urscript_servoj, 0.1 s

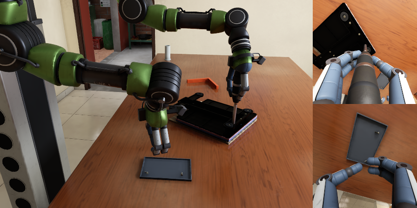R joints -6 -4 87 37 -99 66, 387 -125 81, 0 0 -100, 50 -87 0, 10, tips 0 -14 129, 12 13 130, -12 13 131. L joints -4 22 67 38 -74 108, 619 121 162, -1 0 -100, 34 -94 -1, 19, tips 0 21 145, 12 -16 146, -12 -14 145. Torso joints 783. Base. Camera 512 -728 511, -18 89 -42, 98 19 -2
servoj([-0.0986, -0.0775, 1.5112, 0.6397, -1.7261, 1.1515]) # right
rq_move(235) # right
set_thumb([0.000, -0.014, 0.129]) # right
set_index([0.012, 0.013, 0.130]) # right
set_middle([-0.012, 0.013, 0.131]) # right
servoj([-0.0632, 0.3840, 1.1640, 0.6602, -1.2989, 1.8828]) # left
rq_move(216) # left
set_thumb([0.000, 0.021, 0.145]) # left
set_index([0.012, -0.016, 0.146]) # left
set_middle([-0.012, -0.014, 0.145]) # left
set_torso([0.783])
set_base([0.000, 0.000, 0.0000])

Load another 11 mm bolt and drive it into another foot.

servoj([-0.0985, -0.0763, 1.5107, 0.6401, -1.7275, 1.1524]) # right
servoj([-0.0643, 0.3831, 1.1557, 0.6589, -1.2919, 1.8801]) # left
rq_move(246) # left
set_thumb([0.000, -0.011, 0.129]) # left
set_index([0.012, 0.011, 0.133]) # left
set_middle([-0.012, 0.007, 0.135]) # left
